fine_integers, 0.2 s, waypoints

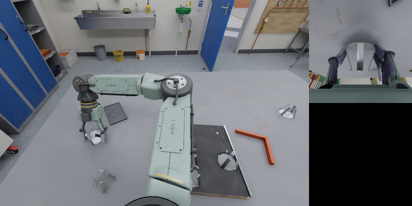R 603 254 26, -40 3 -92, -7 -100 0, 74. Base. Camera 239 -4 552, 74 -3 -67, -4 -100 0
60345,25370,2638,-30621,1099,6338,7446,0,0,0

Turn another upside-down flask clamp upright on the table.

60403,25304,2218,-31052,1117,4069,7260,-6,-6,-1
